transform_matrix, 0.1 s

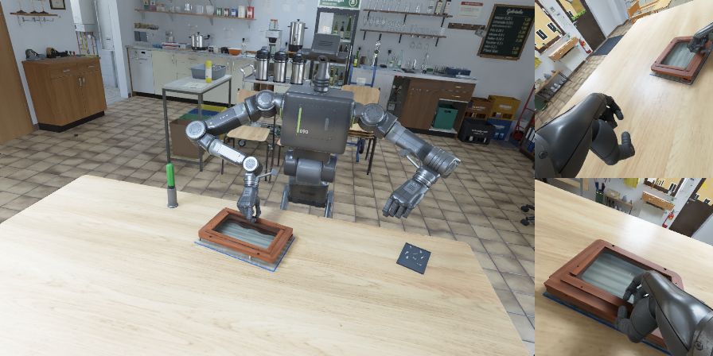R 355 -160 45, 6 31 -95, 98 -18 1, 4, tips 18 34 106, 18 60 107, 6 45 63, -10 43 56, -22 42 51. L 433 308 225, -12 -13 -98, -78 63 1, 13, tips 17 -27 106, 18 -67 107, 7 -44 74, -10 -40 66, -21 -39 59. Base. Camera 1392 79 779, -87 -17 -45, -23 97 7
right matrix: 0.167 0.984 0.064 0.355 0.935 -0.179 0.307 -0.160 0.313 0.008 -0.950 0.045; gripper: 0.004; thumb: 0.018 0.034 0.106; index: 0.018 0.060 0.107; middle: 0.006 0.045 0.063; ring: -0.010 0.043 0.056; little: -0.022 0.042 0.051
left matrix: -0.614 -0.780 -0.117 0.433 -0.769 0.626 -0.133 0.308 0.177 0.008 -0.984 0.225; gripper: 0.013; thumb: 0.017 -0.027 0.106; index: 0.018 -0.067 0.107; middle: 0.007 -0.044 0.074; ring: -0.010 -0.040 0.066; little: -0.021 -0.039 0.059
base: 0.000 0.000 0.000

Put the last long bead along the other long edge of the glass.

right matrix: 0.168 0.984 0.064 0.357 0.935 -0.179 0.307 -0.161 0.313 0.008 -0.950 0.043; gripper: 0.000; thumb: 0.018 0.041 0.102; index: 0.020 0.053 0.104; ring: -0.010 0.043 0.055; little: -0.021 0.041 0.052
left middle: 0.007 -0.043 0.073; ring: -0.010 -0.040 0.065
